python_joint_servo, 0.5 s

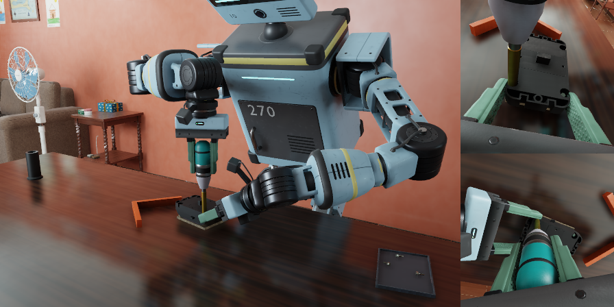R joints 120 4 -85 78 -91 95 47, 519 35 149, -2 -1 -100, 44 -90 0, 35. L joints 89 40 -80 91 -55 49 -76, 488 49 32, -14 -85 -50, -99 16 0, 75. Torso joints 365. Base. Camera 1237 604 414, -80 -55 -25, -57 82 -1
right.servo_j([2.086, 0.076, -1.492, 1.355, -1.584, 1.655, 0.820])
right.gripper.move(0.035)
left.servo_j([1.553, 0.701, -1.392, 1.597, -0.965, 0.860, -1.326])
left.gripper.move(0.075)
torso.move(0.365)
base.move(0.000, 0.000, 0.000)

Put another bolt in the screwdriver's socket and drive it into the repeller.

right.servo_j([2.069, 0.077, -1.476, 1.357, -1.604, 1.663, 0.827])
right.gripper.move(0.000)
left.servo_j([1.557, 0.702, -1.393, 1.601, -0.967, 0.858, -1.322])
left.gripper.move(0.065)
torso.move(0.363)
